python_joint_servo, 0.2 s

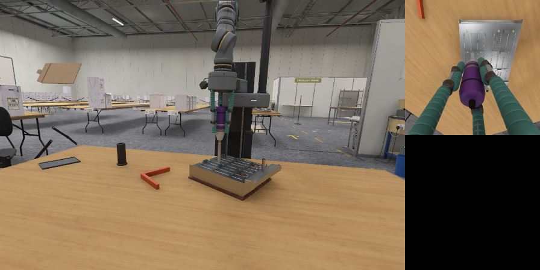R joints 20 -23 38 102 -13 47 -111, 588 -37 975, 0 0 -100, -98 -21 0, 36. Torso joints 845. Base. Camera 1294 29 1086, -97 -18 -19, -19 98 2
arm.servo_j([0.355, -0.404, 0.664, 1.778, -0.218, 0.816, -1.942])
arm.gripper.move(0.036)
torso.move(0.845)
base.move(0.000, 0.000, 0.000)

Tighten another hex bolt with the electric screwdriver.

arm.servo_j([0.346, -0.385, 0.701, 1.713, -0.243, 0.844, -1.949])
arm.gripper.move(0.000)
